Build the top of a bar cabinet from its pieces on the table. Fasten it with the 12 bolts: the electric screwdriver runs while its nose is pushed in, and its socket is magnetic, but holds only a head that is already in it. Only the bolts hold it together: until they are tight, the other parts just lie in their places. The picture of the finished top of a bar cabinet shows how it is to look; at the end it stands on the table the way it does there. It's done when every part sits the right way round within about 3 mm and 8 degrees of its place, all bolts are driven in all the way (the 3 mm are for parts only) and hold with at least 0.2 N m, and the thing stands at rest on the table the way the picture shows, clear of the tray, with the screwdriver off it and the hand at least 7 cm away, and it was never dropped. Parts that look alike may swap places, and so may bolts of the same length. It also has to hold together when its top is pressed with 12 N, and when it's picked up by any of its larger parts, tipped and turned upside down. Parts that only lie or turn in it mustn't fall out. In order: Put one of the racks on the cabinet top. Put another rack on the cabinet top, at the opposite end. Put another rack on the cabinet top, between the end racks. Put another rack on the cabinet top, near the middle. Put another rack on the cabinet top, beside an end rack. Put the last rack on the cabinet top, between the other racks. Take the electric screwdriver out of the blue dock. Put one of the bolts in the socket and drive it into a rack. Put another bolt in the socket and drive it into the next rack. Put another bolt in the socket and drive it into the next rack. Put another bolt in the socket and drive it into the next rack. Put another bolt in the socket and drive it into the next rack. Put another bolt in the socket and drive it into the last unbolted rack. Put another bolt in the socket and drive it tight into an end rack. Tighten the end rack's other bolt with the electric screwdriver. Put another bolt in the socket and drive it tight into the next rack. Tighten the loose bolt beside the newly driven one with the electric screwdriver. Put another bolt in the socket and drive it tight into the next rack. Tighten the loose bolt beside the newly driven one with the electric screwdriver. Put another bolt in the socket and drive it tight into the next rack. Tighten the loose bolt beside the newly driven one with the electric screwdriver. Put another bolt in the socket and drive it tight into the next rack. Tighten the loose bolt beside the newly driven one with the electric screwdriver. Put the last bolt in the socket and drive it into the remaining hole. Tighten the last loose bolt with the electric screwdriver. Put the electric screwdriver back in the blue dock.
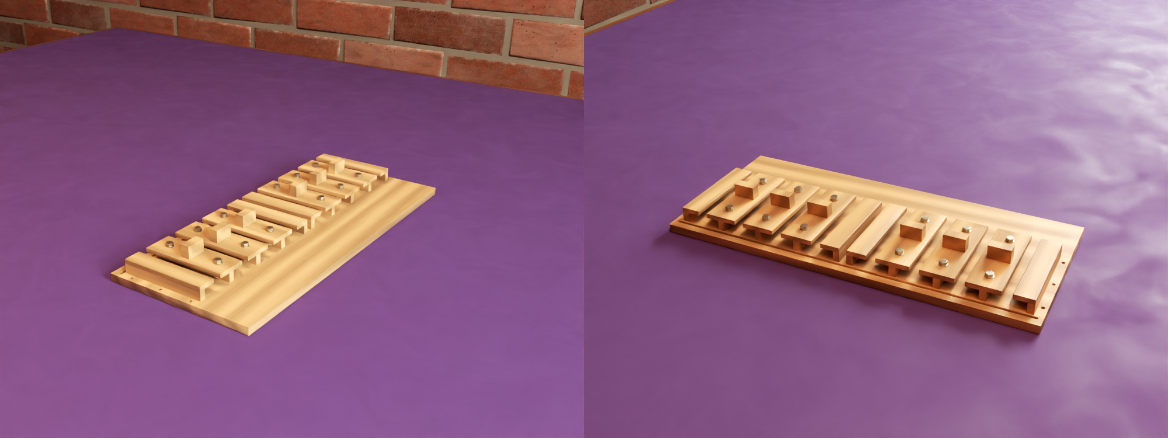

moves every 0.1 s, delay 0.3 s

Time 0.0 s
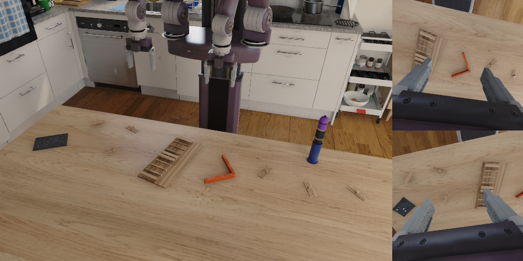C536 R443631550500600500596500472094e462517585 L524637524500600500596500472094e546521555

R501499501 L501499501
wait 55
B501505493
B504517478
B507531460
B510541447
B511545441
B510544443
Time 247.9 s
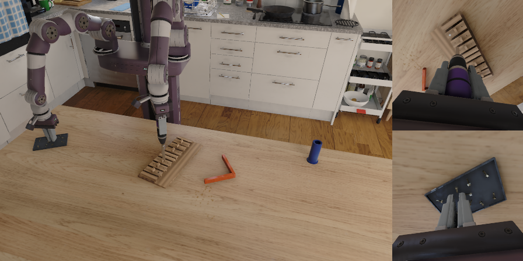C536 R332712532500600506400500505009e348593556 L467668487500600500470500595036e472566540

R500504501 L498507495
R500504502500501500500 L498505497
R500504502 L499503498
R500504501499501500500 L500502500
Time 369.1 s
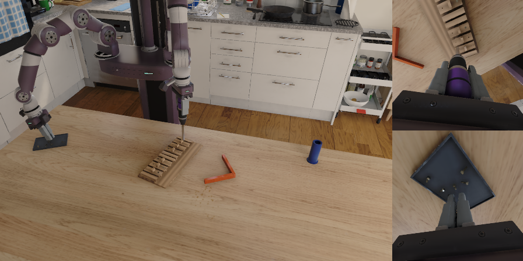C536 R330711532526596494524499597007e342601569 L486667520500600499453501588035e482554562

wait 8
R500501501 L500500499
R500502501500499500500 L499503498
R500503500 L498506496
R501503500500498500500 L498508495
R501504501 L499507495
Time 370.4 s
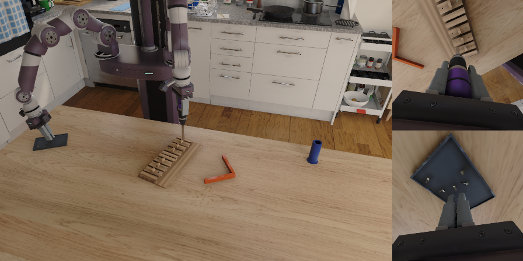C536 R330712532526596494524499597007e342602569 L486668519500600499453500588035e482555561

R500505501499498500500 L499505497
R500505501 L499503498
R500504502500499500500 L500503500
R500503502 L500502501
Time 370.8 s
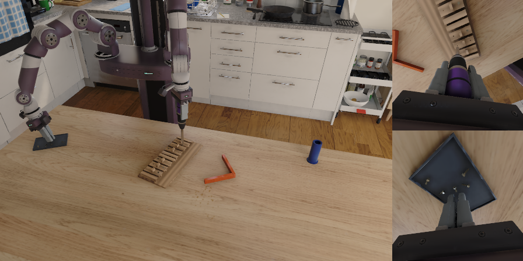C536 R330714532526596495521500598007e341604568 L485672517500600499453500588035e481557557

R500502501 L500501501
L500500501
R501501500 L500500501
R501501501 L500500502
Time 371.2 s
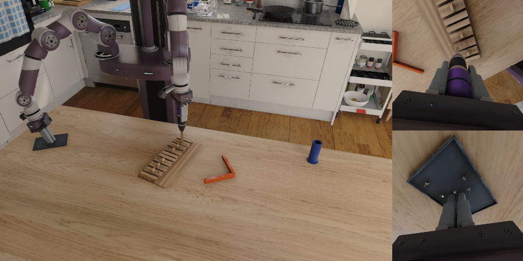C536 R330716532526596495521499598007e341605568 L485674517500600499453501588035e481558556

R500501501
hold
L501500501
hold
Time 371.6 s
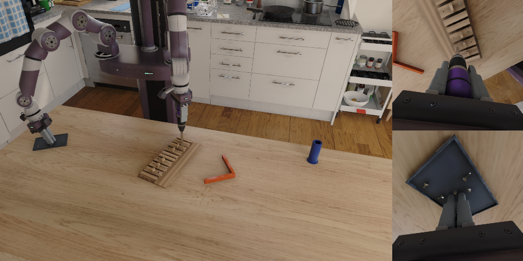C536 R330717532526596495521499598007e341606568 L485674517500600499453501588035e481558556

hold
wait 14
L501498501
L501497501
hold
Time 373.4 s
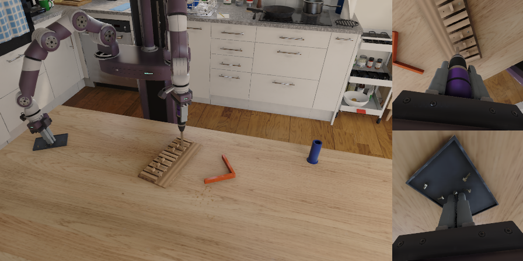C536 R330717532526596495521500598007e341606568 L485674517500600499453501588035e481559556

L500498501
hold
L500500501
L500500501
L499500502
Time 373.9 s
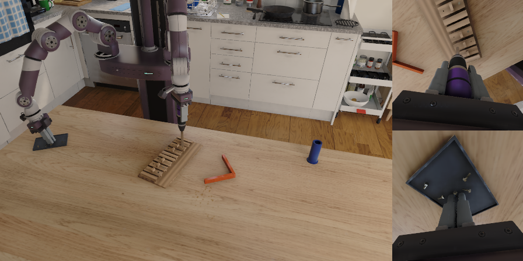C536 R330717532526596495521499598007e341606568 L485674517500600499453501588035e481558556

hold
L500500501
hold
hold
hold
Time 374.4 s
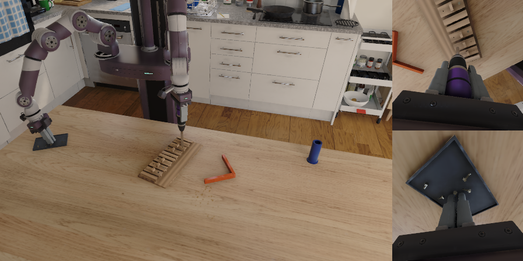C536 R330717532526596495521500598007e341606568 L485674517500600499453501588035e481558556

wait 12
L500499501
L500497501
hold
hold
hold
L500499500
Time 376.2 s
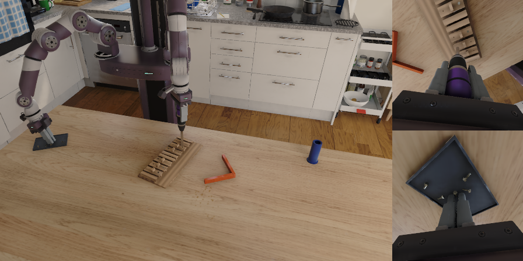C536 R330717532526596495521499598007e341606568 L484674517500600499453500588035e481558556

L500500500
L500501500
hold
hold
hold
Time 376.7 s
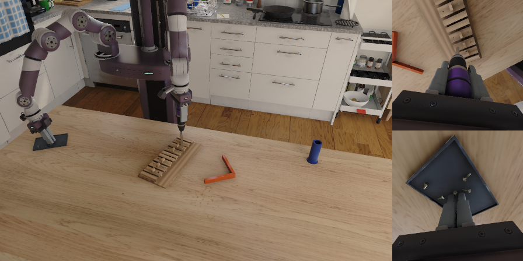C536 R330717532526596495521499598007e341606568 L484674517500600499453501588035e481559556

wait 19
L501499501
R501499500 L501500501
L501501501
L501502501
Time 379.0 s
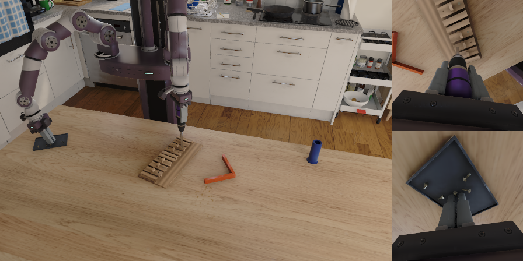C536 R330717532526596495521500598007e341606568 L484674517500600499453501588035e481559555

hold
hold
hold
hold
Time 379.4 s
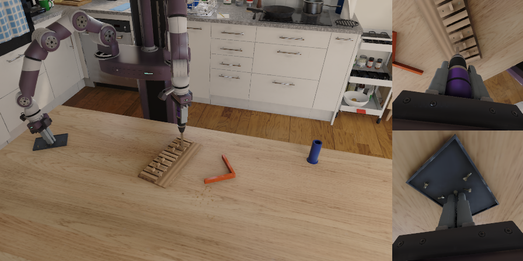C536 R330717532526596495521500598007e341606568 L485675517500600499453500588035e482559555

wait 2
L500499501
L500497501
hold
L500497500
hold
L500499501
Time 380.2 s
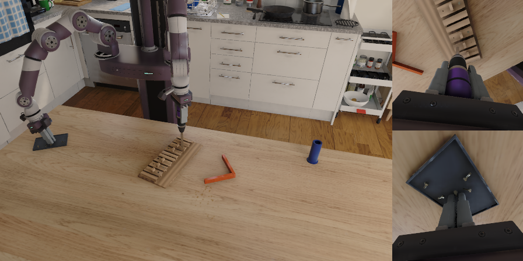C536 R330717532526596495521499598007e341606568 L485675517500600499453501588035e481559555

L500500501
L500500501
hold
hold
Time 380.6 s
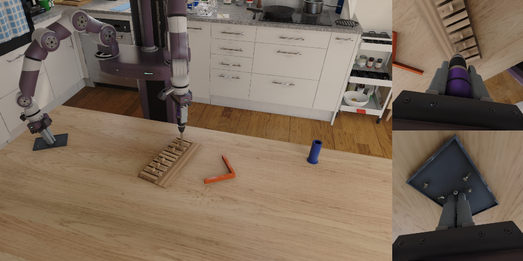C536 R330717532526596495521499598007e341606568 L484675517500600499453501588035e481559555

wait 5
L501497501
L501496501
hold
L501498501
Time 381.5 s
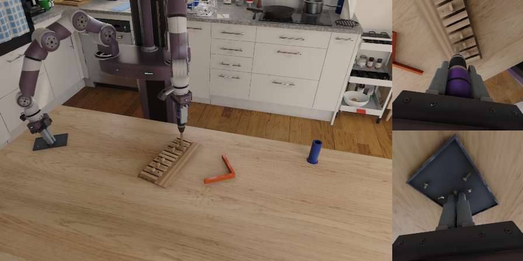C536 R330717532526596495521499598007e341606568 L484675517500600499453500588035e481559555

L501499501
L500500501
L500501501
hold
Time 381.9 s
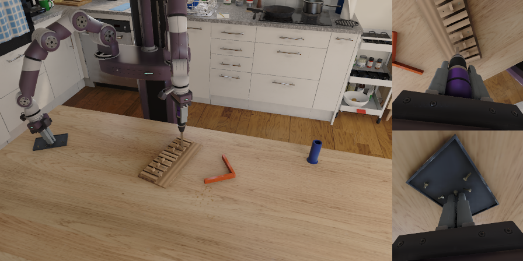C536 R330717532526596495521499598007e341606568 L485675517500600499453500588035e481559555

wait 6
L501498501
L500497501
L500496500
L500497500
hold
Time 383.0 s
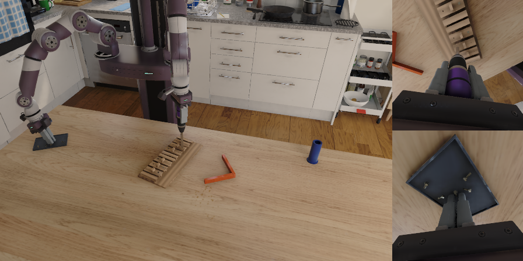C536 R330717532526596495521499598007e341606568 L485675517500600499453501588035e481559555

L500500501
hold
L501500501
hold
